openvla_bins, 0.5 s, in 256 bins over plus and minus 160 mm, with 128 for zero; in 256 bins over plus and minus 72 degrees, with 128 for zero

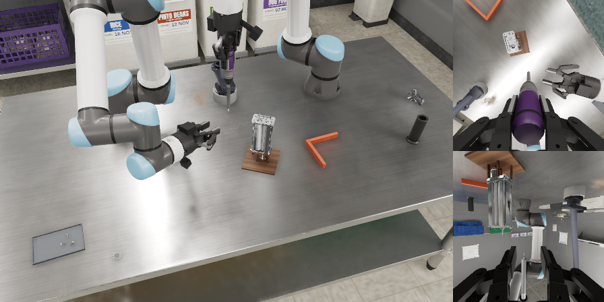R -54 -68 1214, 62 -39 68, -77 -44 46, 36. L 5 -259 1101, 1 69 72, -46 64 -61, 32. Camera 1043, -1 -70 -72

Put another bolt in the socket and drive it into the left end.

76 190 108 96 117 131 107 172 132 128 129 166 166 1
